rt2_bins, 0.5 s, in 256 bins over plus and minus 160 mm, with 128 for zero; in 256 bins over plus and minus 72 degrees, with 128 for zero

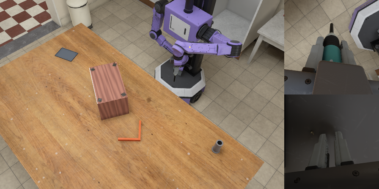R 43 20 288, 1 -3 -100, 89 46 -1, 16. L 429 252 823, 0 0 -100, -68 -73 0, 31. Base. Camera 1374 949 2122, -39 -43 -81, -74 67 0

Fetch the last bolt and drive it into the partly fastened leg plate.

0 113 121 126 128 128 128 212 128 128 128 128 128 128 255 128 128 128
